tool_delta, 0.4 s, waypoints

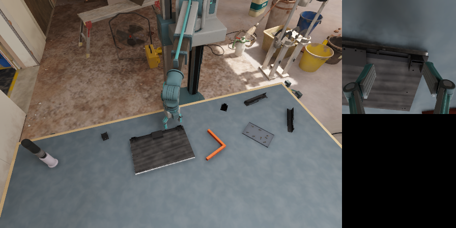R -15 836 580, 1 100 -3, 89 1 45, 75. Base. Camera 909, -2 79 61, 100 3 0

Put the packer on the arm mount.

R503651490498502466495
